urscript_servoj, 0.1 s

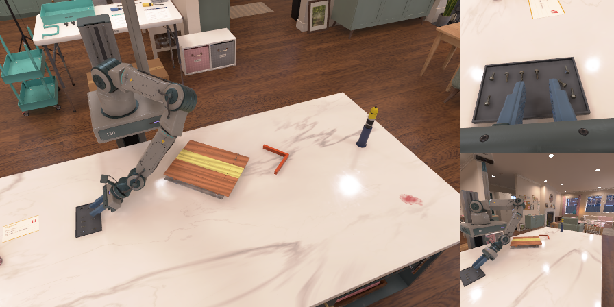R joints -37 82 -41 116 -42 19 -24, 429 -205 35, -6 -87 -50, -100 7 0, 28. Torso joints 593. Base. Camera 1300 31 1047, -66 26 -70, 38 92 -1
servoj([-0.6541, 1.4259, -0.7194, 2.0313, -0.7286, 0.3350, -0.4155])
rq_move(190)
set_torso([0.593])
set_base([0.000, 0.000, 0.0000])

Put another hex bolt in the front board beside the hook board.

servoj([-0.6079, 1.4032, -0.6920, 1.9840, -0.7156, 0.3889, -0.4449])
rq_move(209)
set_base([0.000, 0.000, 0.0005])
